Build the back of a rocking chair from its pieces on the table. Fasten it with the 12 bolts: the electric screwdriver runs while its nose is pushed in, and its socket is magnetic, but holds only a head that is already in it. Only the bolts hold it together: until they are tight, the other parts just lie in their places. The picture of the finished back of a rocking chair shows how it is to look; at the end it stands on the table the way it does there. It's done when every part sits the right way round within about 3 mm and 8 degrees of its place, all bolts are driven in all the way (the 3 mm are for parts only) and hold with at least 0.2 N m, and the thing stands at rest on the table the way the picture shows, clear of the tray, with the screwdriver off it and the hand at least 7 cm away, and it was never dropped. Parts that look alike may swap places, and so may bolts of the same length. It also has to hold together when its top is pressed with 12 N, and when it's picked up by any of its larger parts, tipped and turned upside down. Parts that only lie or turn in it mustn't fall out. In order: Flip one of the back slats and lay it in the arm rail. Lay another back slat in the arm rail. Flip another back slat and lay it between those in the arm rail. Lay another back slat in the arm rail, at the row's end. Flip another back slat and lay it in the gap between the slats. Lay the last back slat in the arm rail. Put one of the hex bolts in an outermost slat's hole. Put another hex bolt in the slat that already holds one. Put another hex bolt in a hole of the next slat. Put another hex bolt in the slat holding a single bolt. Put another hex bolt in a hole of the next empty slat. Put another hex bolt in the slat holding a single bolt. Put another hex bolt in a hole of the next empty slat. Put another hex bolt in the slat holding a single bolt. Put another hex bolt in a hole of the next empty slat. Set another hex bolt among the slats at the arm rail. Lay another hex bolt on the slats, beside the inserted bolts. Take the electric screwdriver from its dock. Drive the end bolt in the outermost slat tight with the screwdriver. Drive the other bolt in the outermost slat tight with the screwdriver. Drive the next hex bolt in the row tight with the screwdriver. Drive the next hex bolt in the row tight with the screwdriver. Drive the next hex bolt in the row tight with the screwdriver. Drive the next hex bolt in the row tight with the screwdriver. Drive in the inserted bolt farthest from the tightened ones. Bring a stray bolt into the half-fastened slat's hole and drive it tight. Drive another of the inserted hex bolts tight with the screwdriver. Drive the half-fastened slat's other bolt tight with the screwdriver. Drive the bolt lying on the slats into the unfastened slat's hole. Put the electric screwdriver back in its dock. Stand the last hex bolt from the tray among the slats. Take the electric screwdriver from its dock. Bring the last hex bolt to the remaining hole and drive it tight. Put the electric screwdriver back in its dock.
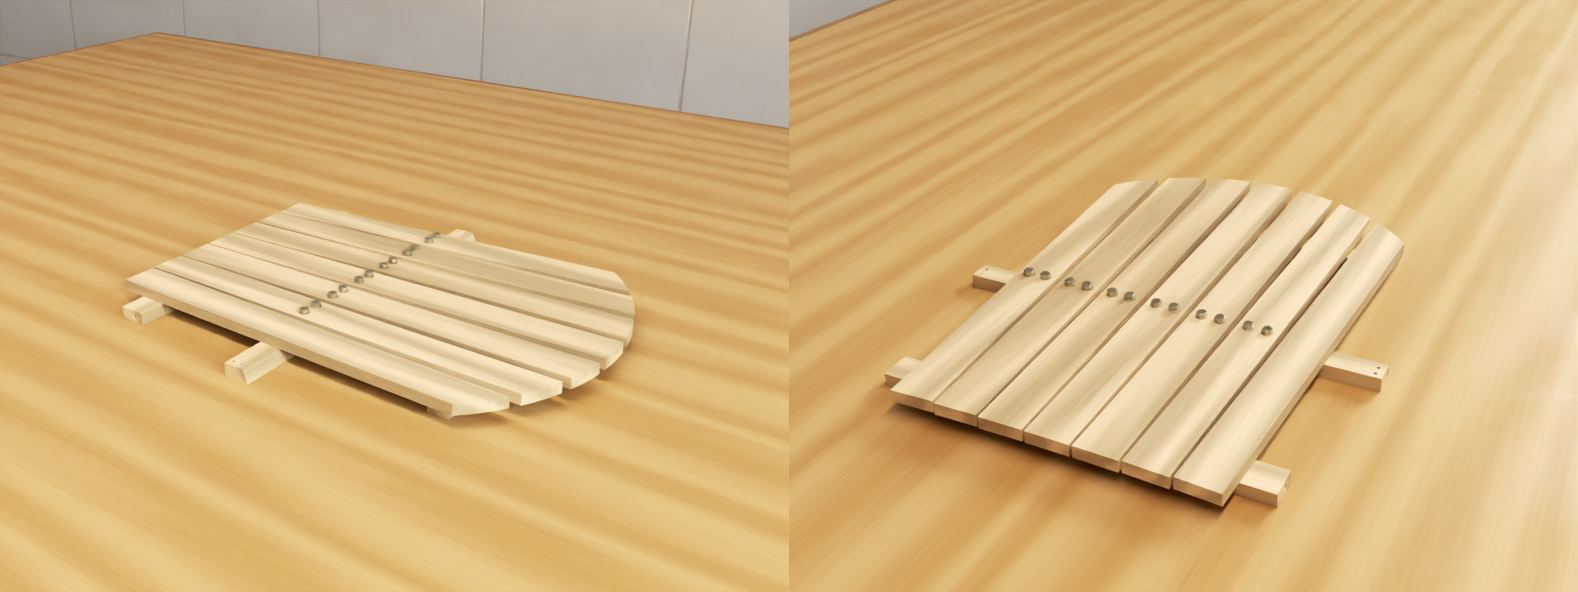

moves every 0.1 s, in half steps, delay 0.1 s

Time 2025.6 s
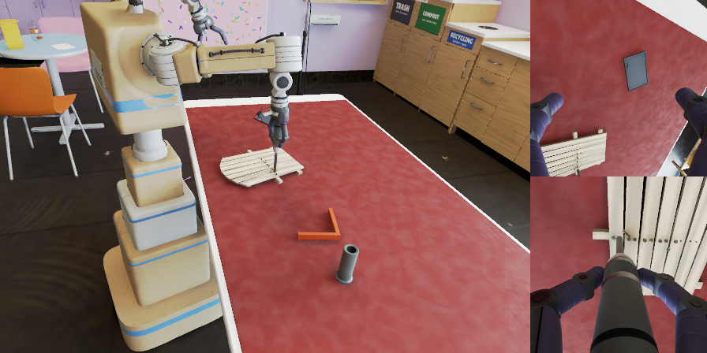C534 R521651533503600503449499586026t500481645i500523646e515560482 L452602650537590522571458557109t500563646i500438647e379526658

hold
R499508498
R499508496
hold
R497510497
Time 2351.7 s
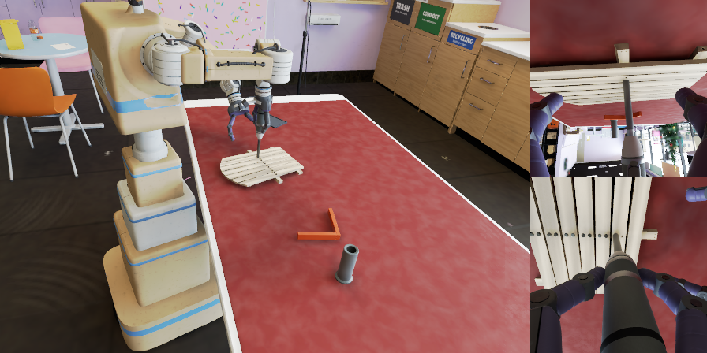C534 R505652561500600509449492586025t500482644i500523646e511573505 L491670581533570437589499546109t500563646i500438647e425588646

hold
hold
hold
hold
hold
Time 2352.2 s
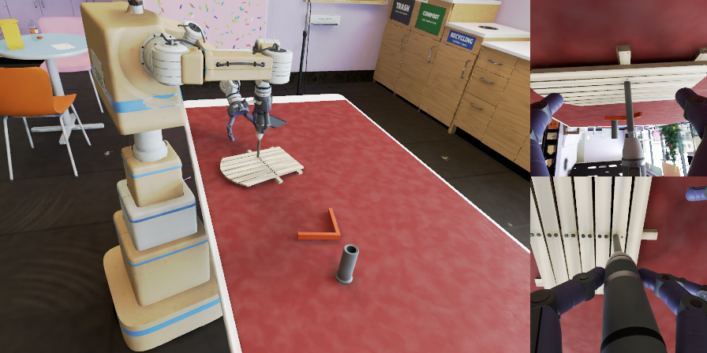C534 R505652561500600509450492586025t500482644i500523646e511574504 L491670581533571437589499546109t500563646i500438647e425589646

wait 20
R497504495
R497500495
R501498490503500503500
R504500483509500504500e511500464
R508504477515500508500e516498444
R511506474518500511500e517498432
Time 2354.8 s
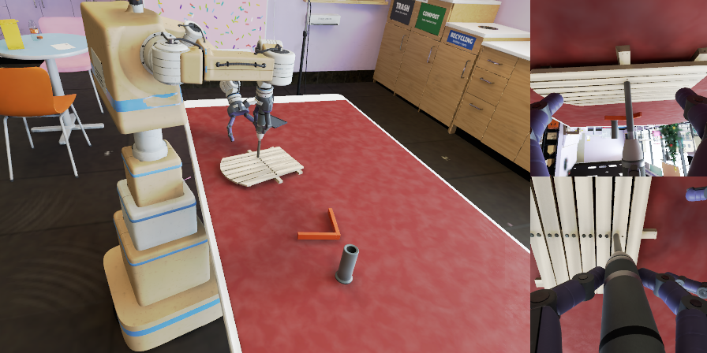C534 R506651560498599513450487586025t500481644i500523646e512573500 L491670581533570437589499546109t500563646i500438647e425588646

R512508470519500513500
R514508470521500514500
R514510470519502513500
R512514470519500513500
R511514472519500513500
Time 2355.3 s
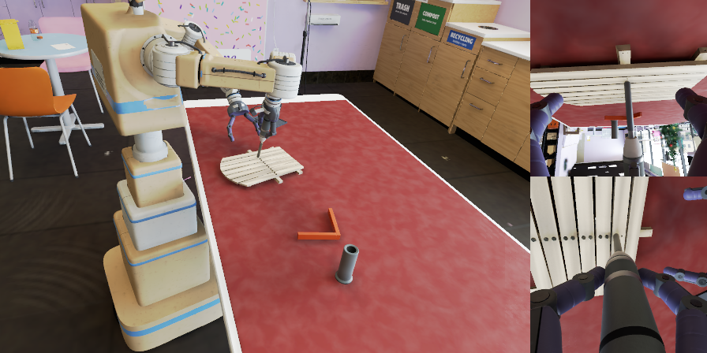C534 R510653553487594531452467581026t500481644i500523646e515575481 L491670581533571437589499546109t500563646i500438647e425589646

R510512476520500511500
R506508483515500508500
R498500493i500461481
R494492500i500462481
R495486503
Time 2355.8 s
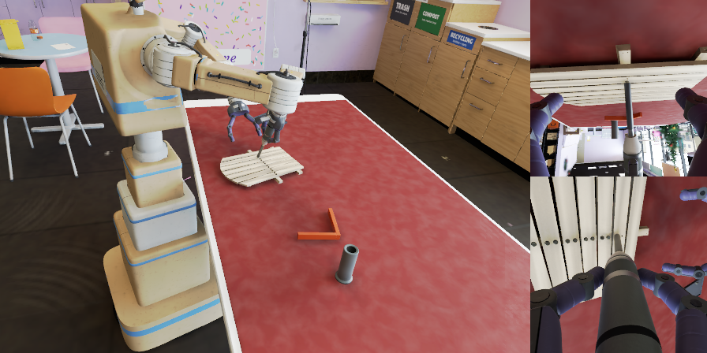C534 R512654549480589542455454576026t500481645i500523646e514580468 L491670580533571437589499546109t500563646i500438647e425589646

R496482501
R496476501
R492472506495500497500t500526488e503476519
R488468515487500493500
R483464527479500486500
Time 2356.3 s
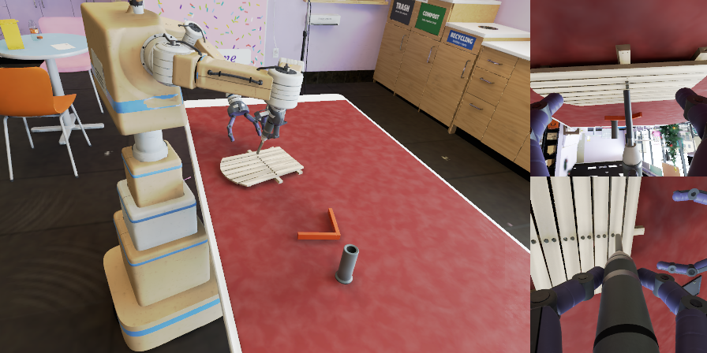C534 R511649550482590539454457578026t500481645i500523646e515577469 L491670581533571437589499546109t500563646i500438647e425589646

R475464533471500482500
R472464536470500482500e494440612
R472470536470500482500e482430619 Le502502499
R478476531473500483500
R482484520481500487500e474464578
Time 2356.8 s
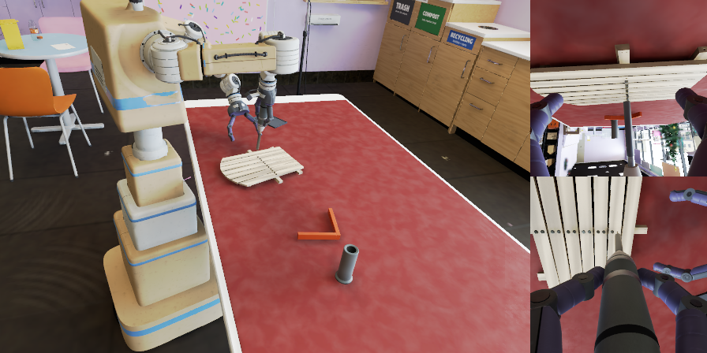C534 R506642558496599515450485585026t500481645i500523646e514563494 L491671581533571437589499546109t500563646i500438647e425588645

R490484514489500493500
hold
hold
R499496498500500498500
hold
